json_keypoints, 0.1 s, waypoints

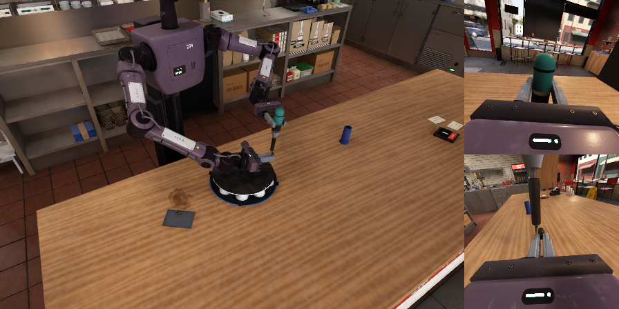R 640 43 122, 41 90 -17, 91 -42 -1, 5. L 655 45 304, 90 -44 -6, -43 -90 6, 36. Base. Camera 1197 -748 928, -55 54 -64, 70 71 0
{"right": {"points": [591.2, -65.1, 142.3, 629.1, 47.7, 122.3, 651.7, 37.3, 122.1]}, "left": {"points": [547.5, 97.4, 311.5, 643.0, 19.7, 305.4, 667.4, 70.2, 302.1]}, "base": [0.0, 0.0, 0.000]}

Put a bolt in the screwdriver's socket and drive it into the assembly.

{"right": {"points": [591.7, -62.5, 150.9, 631.5, 49.6, 132.3, 649.7, 41.3, 132.2]}, "left": {"points": [547.9, 97.4, 307.3, 650.9, 35.4, 300.1, 660.0, 54.3, 298.8]}, "base": [0.2, -0.4, 0.001]}
